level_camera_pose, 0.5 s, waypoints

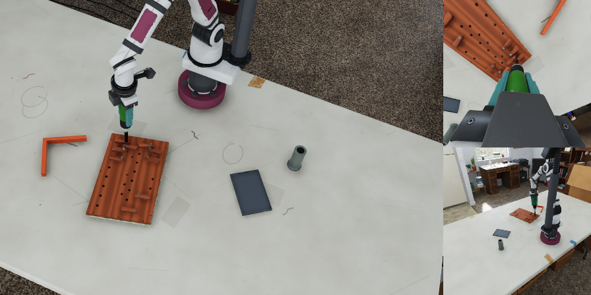R -167 1089 850, -5 100 8, -56 -9 82, 34. Camera 1255, 9 82 57, 99 -11 0
R458772463495600508444491582034

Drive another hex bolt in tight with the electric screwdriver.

R462773457485596522445473579000
